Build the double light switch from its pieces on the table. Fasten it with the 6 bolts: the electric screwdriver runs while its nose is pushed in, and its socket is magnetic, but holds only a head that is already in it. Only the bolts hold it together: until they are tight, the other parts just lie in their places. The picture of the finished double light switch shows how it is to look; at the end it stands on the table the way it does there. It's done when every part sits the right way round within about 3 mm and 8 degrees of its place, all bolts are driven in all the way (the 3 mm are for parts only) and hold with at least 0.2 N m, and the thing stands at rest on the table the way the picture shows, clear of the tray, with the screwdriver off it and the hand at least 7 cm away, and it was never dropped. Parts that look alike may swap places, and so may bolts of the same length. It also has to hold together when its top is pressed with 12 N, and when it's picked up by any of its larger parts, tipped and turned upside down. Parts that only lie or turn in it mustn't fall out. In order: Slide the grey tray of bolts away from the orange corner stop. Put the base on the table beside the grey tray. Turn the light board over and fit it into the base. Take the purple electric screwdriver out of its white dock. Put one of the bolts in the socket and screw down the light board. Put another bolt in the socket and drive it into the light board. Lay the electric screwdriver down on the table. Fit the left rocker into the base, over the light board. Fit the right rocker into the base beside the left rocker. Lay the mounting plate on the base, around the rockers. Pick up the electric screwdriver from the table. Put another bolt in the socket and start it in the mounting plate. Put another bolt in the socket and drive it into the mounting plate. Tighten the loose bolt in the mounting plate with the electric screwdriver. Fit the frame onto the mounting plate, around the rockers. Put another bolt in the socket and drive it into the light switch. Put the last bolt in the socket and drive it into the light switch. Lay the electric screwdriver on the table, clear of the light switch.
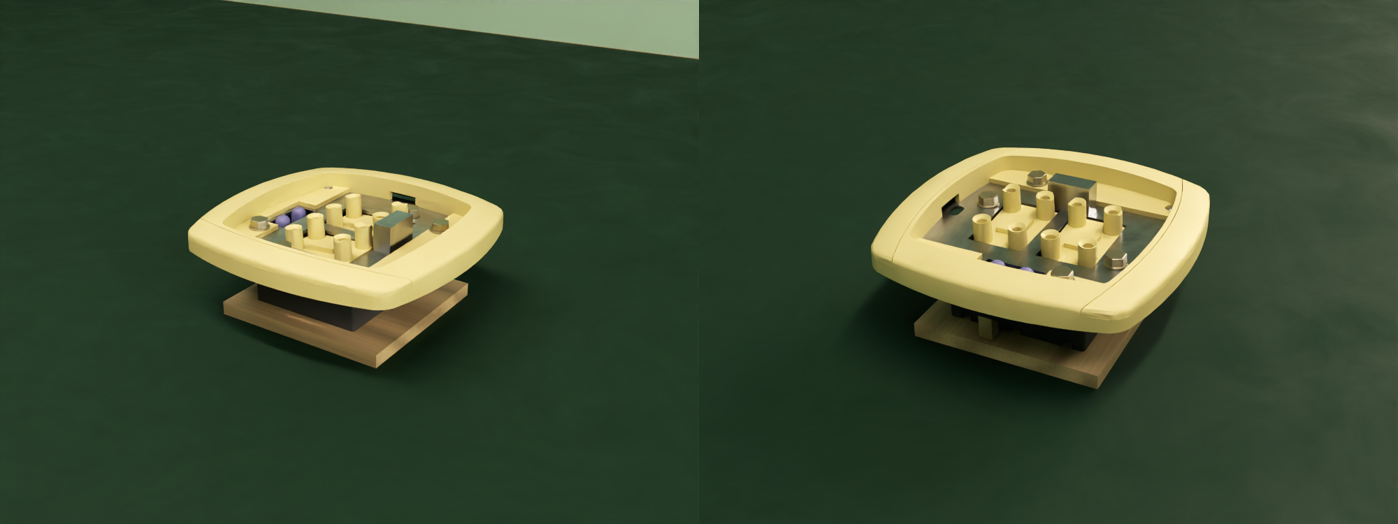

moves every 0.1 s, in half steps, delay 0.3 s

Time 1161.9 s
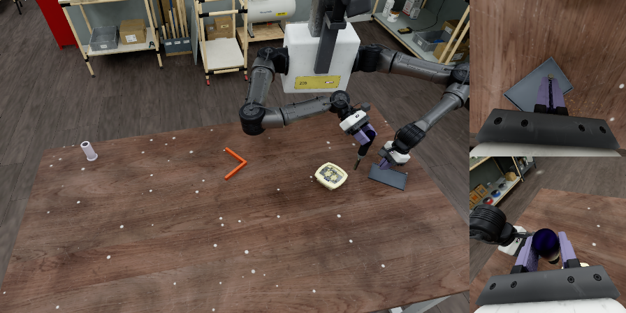C548 R622700449559542432425499434037e514694471 L655750456482598495473500596003e721675506

L538530505509500461500
L526532503507500475500e488528484
L516526501
L510524501501500496500e504528499
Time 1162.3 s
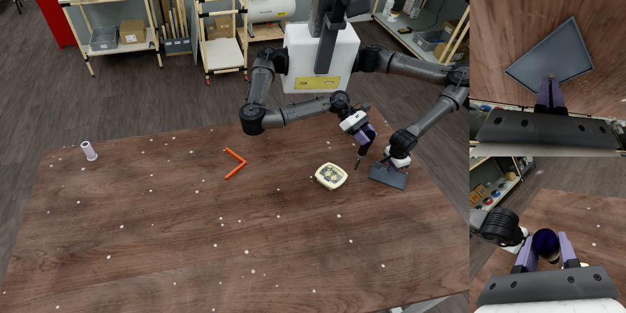C548 R622700449559543432425499434037e514695471 L666755457520598505472501596003e713674498

L504516501
L502512501
L502508501
hold
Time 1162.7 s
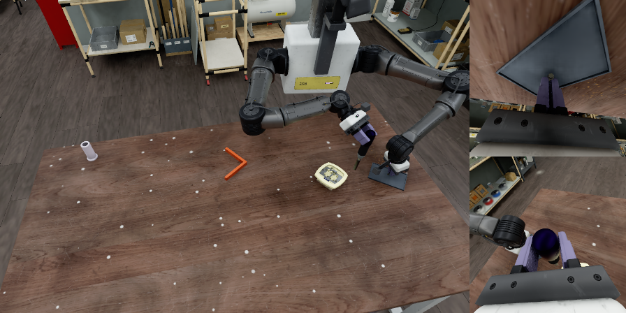C548 R622700449559542432425499434037e514694471 L668760457525597507472500596003e714679497

hold
L500500500500500500515
L500500500500500500507
hold
hold
